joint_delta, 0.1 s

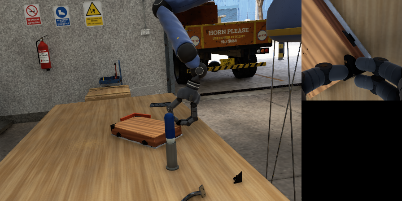R joints 76 48 -124 121 -49 -54 -8, 570 -295 826, 38 -13 -91, -86 31 -40, 10, tips 0 -17 158, 15 15 161, -15 15 160. Torso joints 902. Base. Camera 1111 776 1222, -35 -91 -23, -92 37 -8

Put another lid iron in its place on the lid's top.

R496499501497501499504490t500512494i500487492m500487492 B500500500
